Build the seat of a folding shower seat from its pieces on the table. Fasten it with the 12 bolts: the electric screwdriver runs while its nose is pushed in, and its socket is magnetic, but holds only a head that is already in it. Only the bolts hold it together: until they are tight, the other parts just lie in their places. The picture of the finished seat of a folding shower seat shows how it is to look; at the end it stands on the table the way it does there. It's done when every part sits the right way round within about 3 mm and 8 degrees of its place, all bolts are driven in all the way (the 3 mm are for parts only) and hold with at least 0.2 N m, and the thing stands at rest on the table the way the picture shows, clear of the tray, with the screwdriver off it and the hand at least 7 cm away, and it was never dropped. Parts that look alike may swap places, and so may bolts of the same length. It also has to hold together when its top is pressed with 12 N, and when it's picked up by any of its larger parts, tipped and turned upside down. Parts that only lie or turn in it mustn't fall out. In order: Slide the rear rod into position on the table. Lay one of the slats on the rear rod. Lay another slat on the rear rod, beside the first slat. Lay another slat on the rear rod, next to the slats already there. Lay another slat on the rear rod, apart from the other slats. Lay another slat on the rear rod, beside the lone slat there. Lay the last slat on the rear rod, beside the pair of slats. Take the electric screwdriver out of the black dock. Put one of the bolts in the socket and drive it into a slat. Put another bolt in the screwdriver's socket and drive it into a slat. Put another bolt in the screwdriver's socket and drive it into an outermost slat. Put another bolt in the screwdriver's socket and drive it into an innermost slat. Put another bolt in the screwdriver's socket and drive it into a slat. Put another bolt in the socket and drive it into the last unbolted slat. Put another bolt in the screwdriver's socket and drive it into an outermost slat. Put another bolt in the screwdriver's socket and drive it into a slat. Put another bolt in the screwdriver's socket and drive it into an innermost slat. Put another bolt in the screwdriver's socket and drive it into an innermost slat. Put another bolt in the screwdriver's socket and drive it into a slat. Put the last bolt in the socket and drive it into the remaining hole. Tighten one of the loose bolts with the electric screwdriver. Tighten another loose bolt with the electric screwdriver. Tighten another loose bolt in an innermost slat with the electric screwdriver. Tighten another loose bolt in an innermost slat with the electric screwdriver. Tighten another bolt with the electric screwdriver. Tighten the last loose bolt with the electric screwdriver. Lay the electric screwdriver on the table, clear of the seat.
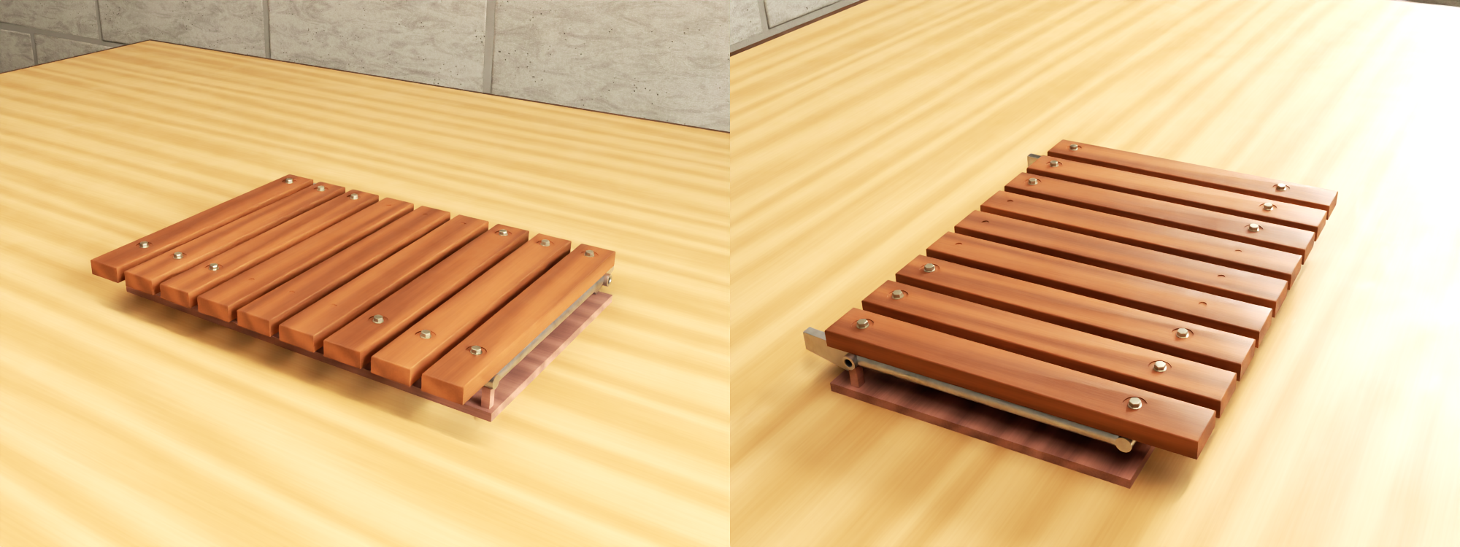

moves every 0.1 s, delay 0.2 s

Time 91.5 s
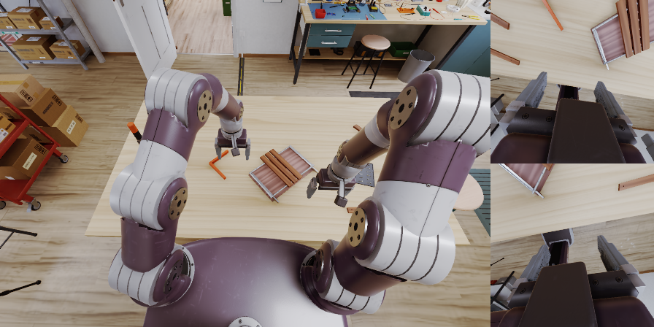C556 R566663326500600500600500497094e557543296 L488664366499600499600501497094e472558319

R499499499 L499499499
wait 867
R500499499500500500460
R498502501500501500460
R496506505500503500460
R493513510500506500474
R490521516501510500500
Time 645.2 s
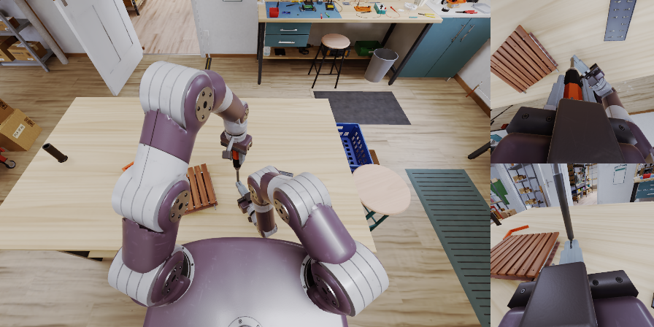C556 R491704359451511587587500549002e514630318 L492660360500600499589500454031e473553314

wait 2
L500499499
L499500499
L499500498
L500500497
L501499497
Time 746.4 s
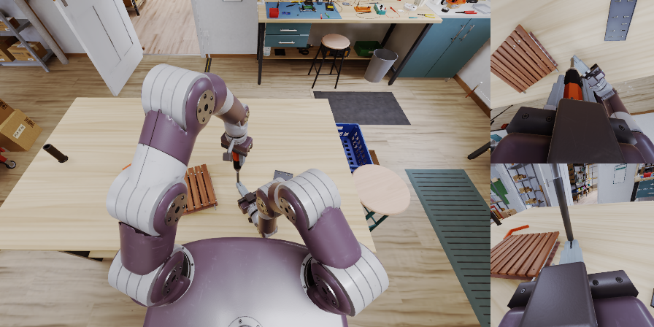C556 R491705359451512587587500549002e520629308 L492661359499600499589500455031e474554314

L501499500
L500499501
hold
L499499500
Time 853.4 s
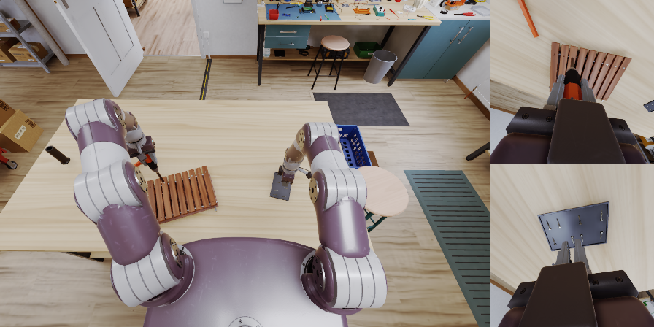C556 R548726370500600500525500597012e548606338 L399685373500600498595500531031e421581327

L501501498
L501500499
L501500499
L501500499
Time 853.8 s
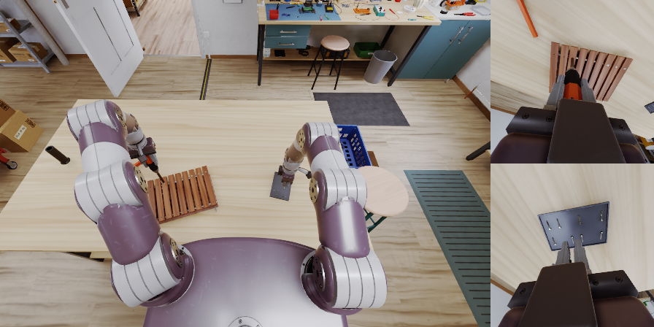C556 R548726370500600500525500597012e548606338 L399687373500600499595500531031e421582327

L500500499
L500501499
L501498499
hold
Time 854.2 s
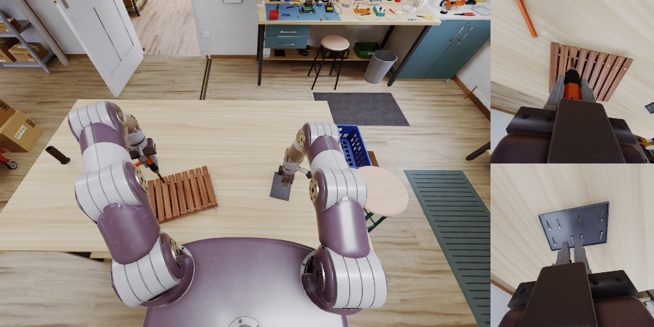C556 R548726370500600500525500597012e548606338 L399688373501600498595500531031e421583328

hold
hold
hold
hold
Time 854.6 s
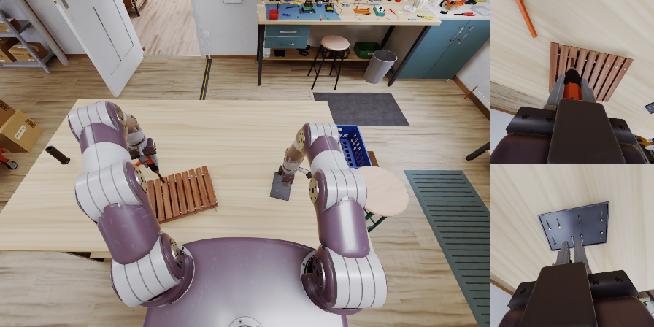C556 R548726370500600500525500597012e548606338 L399688373500600499595500531031e421583327

hold
hold
hold
hold
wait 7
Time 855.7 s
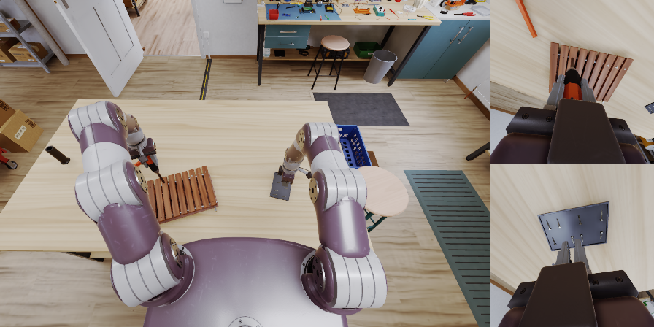C556 R548726370500600500525500597012e548606338 L399688373500600498595500531031e421583327

hold
hold
hold
hold
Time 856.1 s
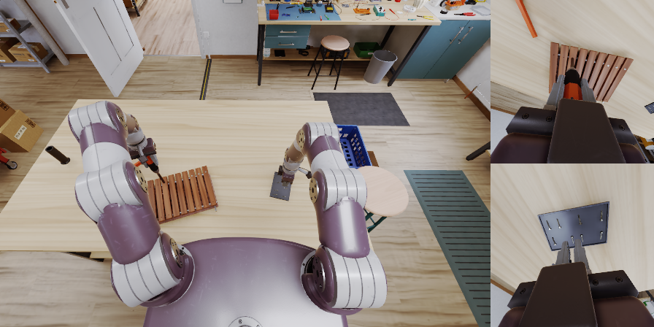C556 R548726370500600500525500597012e548606338 L399688373500600498595500531031e421583327

hold
hold
hold
hold
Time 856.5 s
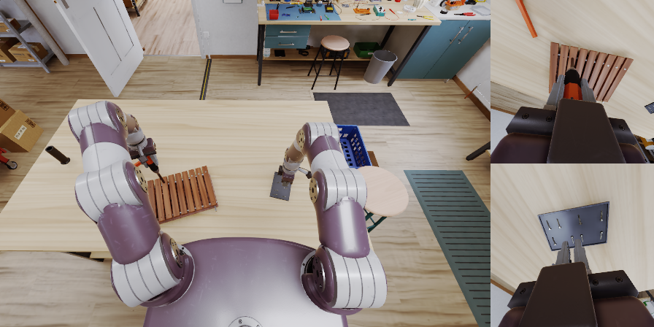C556 R548726370500600500525500597012e548606338 L399688373500600498595500531031e421583327

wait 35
R501500499500500500497 L500498498
R504504498499500497500 L500498499
R507509497499500494500 L499498500
R510515497498500491500 L499498499
R511518497498500490500 L500498498
R509515498499500492500 L501498497
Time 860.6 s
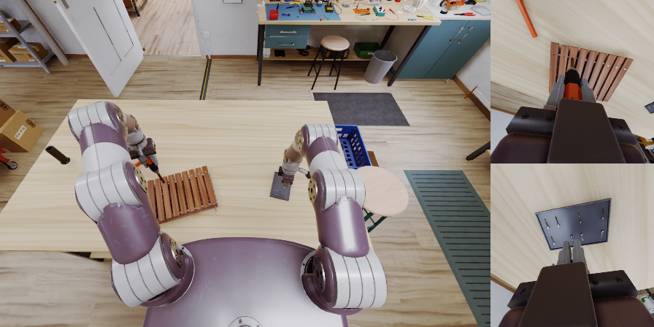C556 R550728370505600498525500597008e547608339 L399688373501600498595500531031e421583328

R505511498499500495500 L502498497
R502508498 L502498498
R501506499 L503498499
R500505499
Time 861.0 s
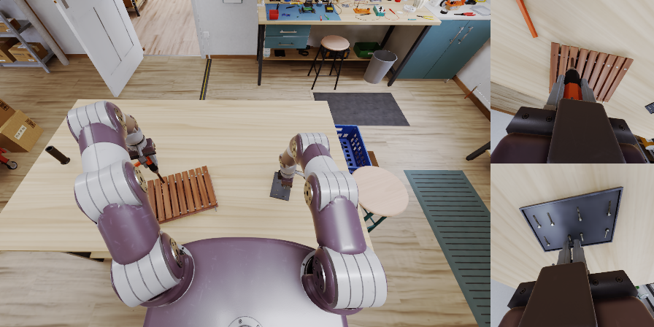C556 R553735369517598495525501597008e545618338 L399688373500600499595500531031e421582327

R500503499 L502498500
L501498500
R501500499 L500498501
L499498500
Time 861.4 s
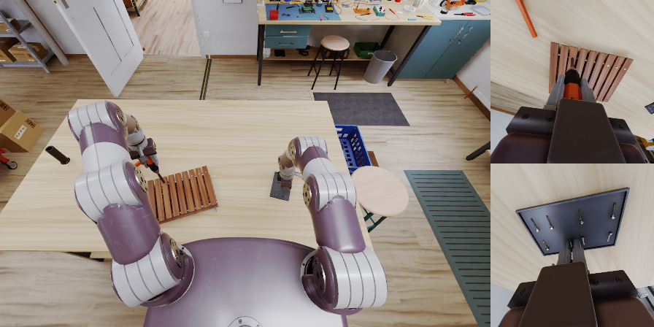C556 R553738369517598495525501597008e545619338 L400688373500600499595500531031e421582327

L499498499
L499498498
L500498498
L501498498
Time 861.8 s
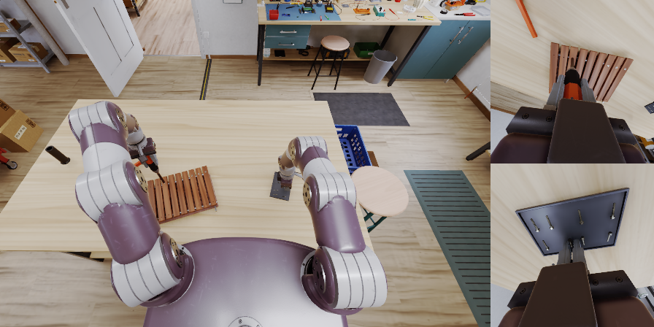C556 R553738369517598495525500597008e545619338 L399688373501600498595500531031e421583328

L502498498
L502499499
hold
L501500499
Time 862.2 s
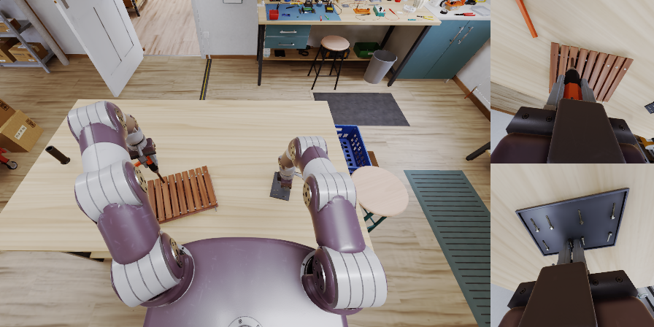C556 R553738369517598495525500597008e545619338 L399688373501600499595500531031e421583328

L501501499
L501502499
hold
L501501498
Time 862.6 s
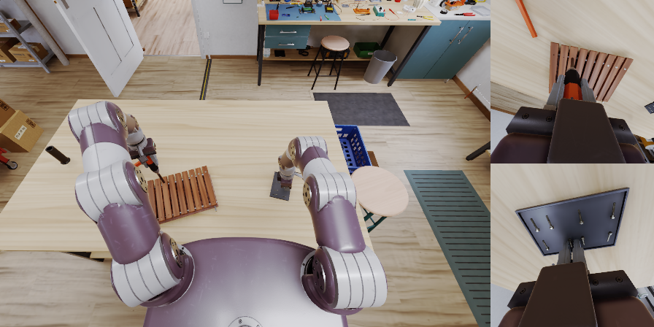C556 R553738369517598495525500597008e545620338 L399688373501600499595500531031e421583328

L501501498500500500500
hold
hold
L501502498
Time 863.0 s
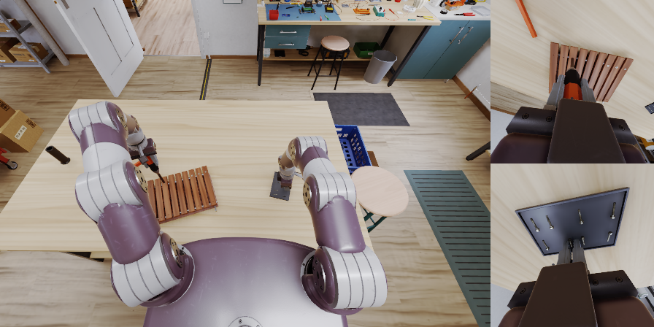C556 R553738369517598495525500597008e545620338 L399688373500600499595500531031e421583328

hold
L501502499
hold
hold
L501502498
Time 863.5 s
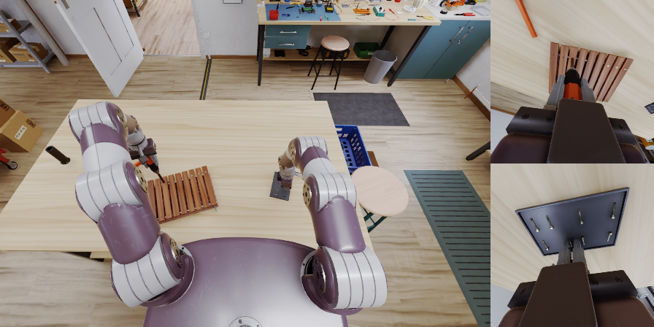C556 R553738369517599495525500597008e545620339 L399688374501600498595500531031e421583328

hold
hold
L501502498
hold
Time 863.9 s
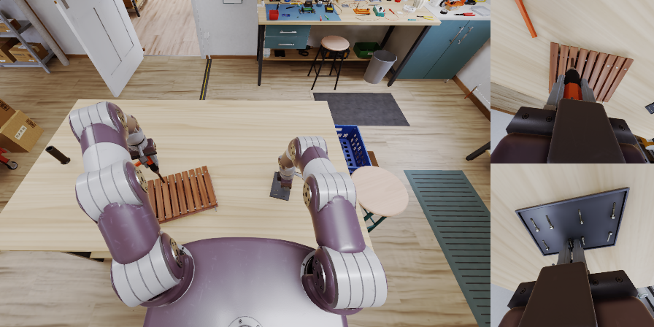C556 R553738369517598495525500597008e545620339 L399689374500600499595500531031e421583328

hold
L501502499
hold
hold
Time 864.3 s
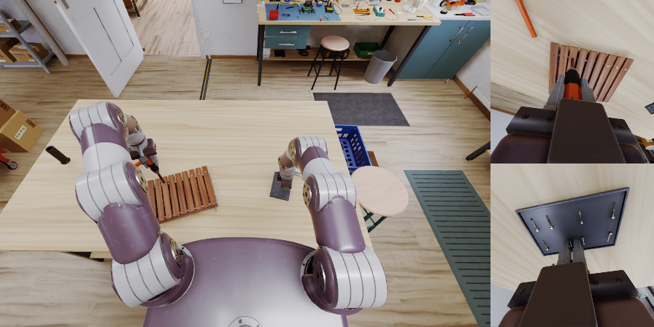C556 R553738369517598495525500597008e545620339 L399689373500600499595500531031e421584328

hold
hold
hold
hold
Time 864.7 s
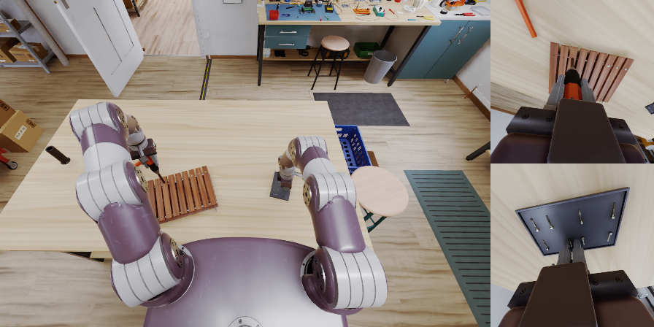C556 R553738369517598495525500597008e545620339 L399689374500600498595500531031e421584328

hold
hold
R500500499500500500492
hold
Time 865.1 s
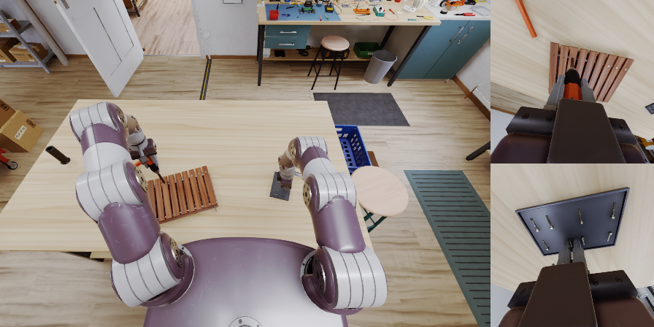C556 R553738369517598495525500597008e545620338 L399689374500600498595500531031e421584328

L501502499
hold
hold
hold
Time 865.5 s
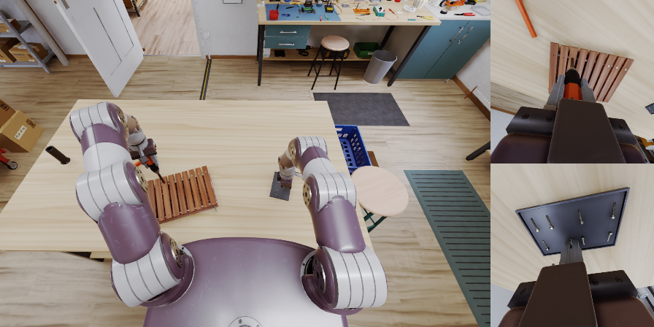C556 R553738369517598495525500597002e544620338 L399689374500600498595500531031e421584328

L501502498
hold
hold
R501499499
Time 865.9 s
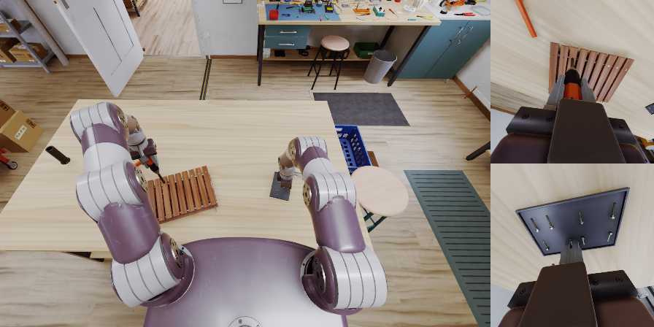C556 R553738369517598495525500597002e544620338 L399689374500600498595500531031e421584328

R501497499 L501502499
R501492499
R501486499
R500480499
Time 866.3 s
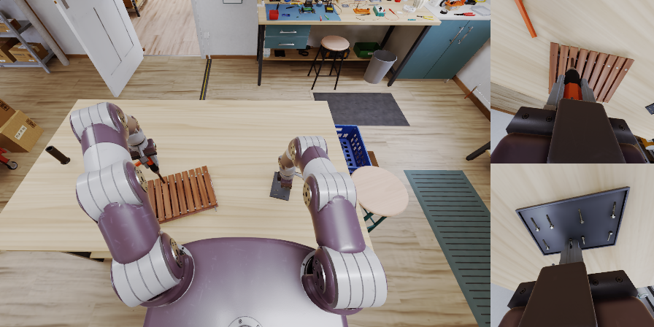C556 R553737369517598495525500597002e545618338 L399689374500600498595500531031e421584328

R499476499
R500479499
R500485499
R501492500
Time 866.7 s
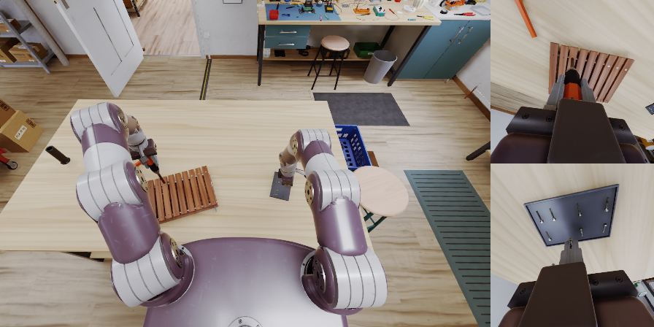C556 R553728369517599496525500597002e544609339 L399689374500600498595500531031e421584328

hold
R500499499
R500499499
hold
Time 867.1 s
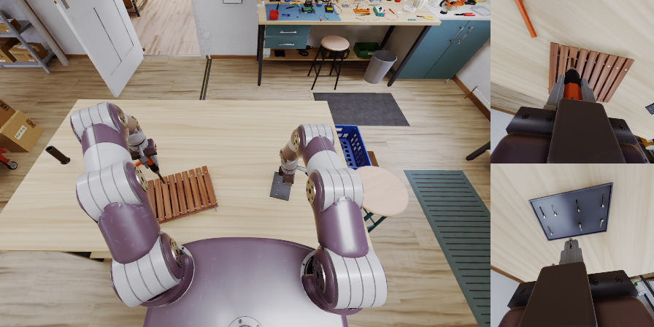C556 R553725369517598495525501597002e544607338 L399689374500600498595500531031e421584328

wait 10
L501500498
L501499499
L501497499
L501496499
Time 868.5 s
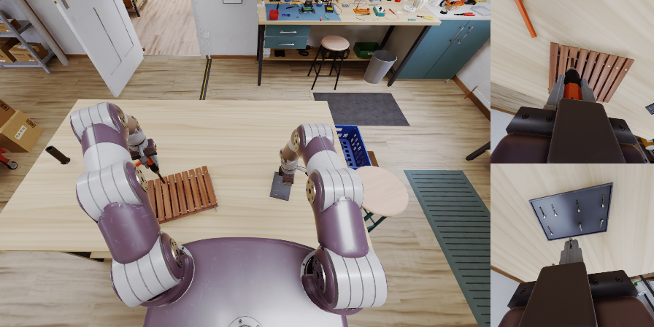C556 R553725369517598495525500597002e545607338 L399689373500600498595500531031e421584328

L501494499
L501491499
L501487498
L501485497
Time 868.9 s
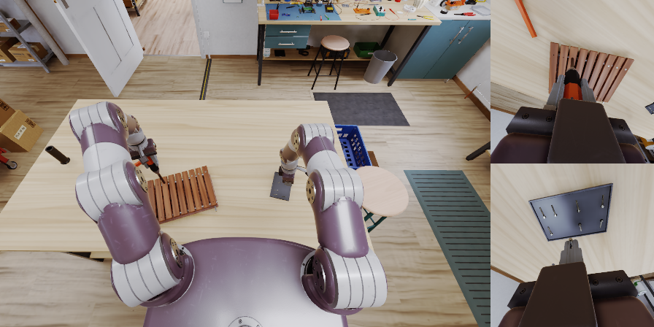C556 R553725369517598495525501597002e545607338 L400688373501600498595500531031e421582327

L501486498
L501489499
L501493499
hold
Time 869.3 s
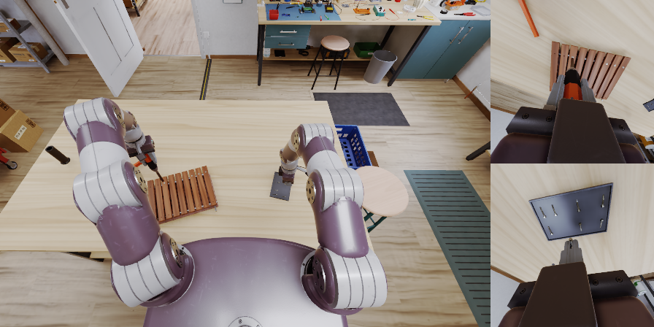C556 R553725369517598495525500597002e545607338 L399683373501600498595500531031e422579326

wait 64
R500499499
R496500500501502502500 L505497499
R491500501502505505500 L510495498
R485500503506509508500 L519493496
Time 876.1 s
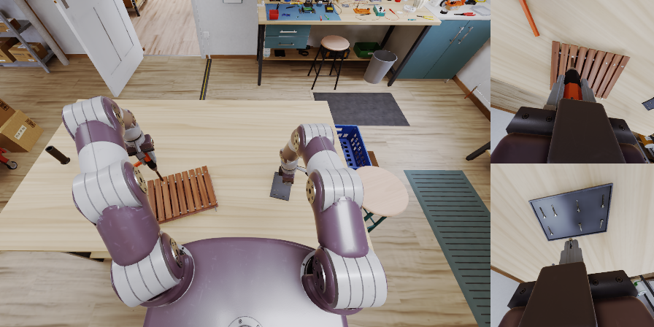C556 R553725369516599495525500597002e545607338 L400682373501600498595500531031e422578326

R479500505511512510500 L528492495
R476496504516515511500 L537489494
R475491504520518511500 L543487493
R476492503523518511500 L545488493
